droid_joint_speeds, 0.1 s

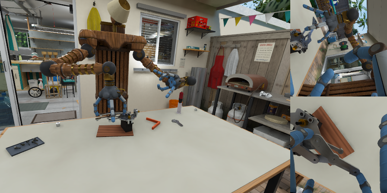R joints 37 73 -87 104 75 -95 155, 659 -97 169, -1 4 -100, -1 -100 -4, 151, tips 0 -88 179, 127 0 172, 0 83 179, -116 0 177. L joints 79 52 -77 101 137 -83 138, 580 260 353, -4 -100 -6, 51 -7 86, 39, tips 0 30 163, 146 0 158, 0 -29 163, -144 0 159. Torso joints 328. Base. Camera 1548 -196 540, -90 33 -27, 33 94 7

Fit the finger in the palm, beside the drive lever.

[0.05, -0.10, -0.08, -0.07, -0.12, 0.07, -0.11, 0.30, 0.000, 0.012, 0.006, 0.000, 0.000, 0.000, 0.000, 0.000, 0.000, 0.000, 0.000, 0.000, 0.00, 0.00, 0.00, 0.00, 0.00, 0.00, 0.00, 0.80, 0.000, 0.000, 0.000, 0.000, 0.000, 0.000, 0.000, 0.000, 0.000, 0.000, 0.000, 0.000, 0.001, 0.000, 0.000, 0.00]
